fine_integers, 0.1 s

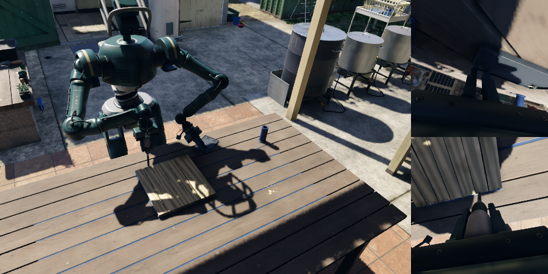R 371 -74 149, 1 0 -100, -6 -100 0, 34. L 383 257 24, 70 32 -64, -51 85 -13, 11. Base. Camera 1442 -494 1104, -64 46 -61, 54 84 6
37135,-7365,14938,31369,-1014,172,3399,38291,25716,2404,-6751,21637,1414,1127,0,0,0

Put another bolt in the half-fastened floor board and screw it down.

37149,-7464,14338,31359,-1028,161,2408,38316,25726,2428,-6752,21635,1413,1127,4,15,1
